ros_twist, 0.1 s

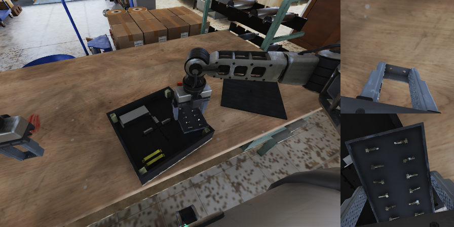R 418 -210 857, 0 0 -100, -5 -100 0, 96. L 400 280 901, 0 0 -100, 7 100 0, 35. Base. Head -20 50. Camera 113 -26 1270, 61 -21 -77, -33 -94 0

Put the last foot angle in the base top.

right_twist: {linear: {x: -0.033, y: -0.178, z: 0.002}, angular: {x: 0.00, y: 0.00, z: 0.00}}
right_gripper: {position: 0.084}
left_twist: {linear: {x: 0.000, y: 0.000, z: 0.000}, angular: {x: 0.00, y: 0.00, z: 0.00}}
left_gripper: {position: 0.020}
cmd_vel: {linear: {x: 0.000, y: 0.000}, angular: {z: 0.00}}
head: {pan: 0.00, tilt: 0.00}
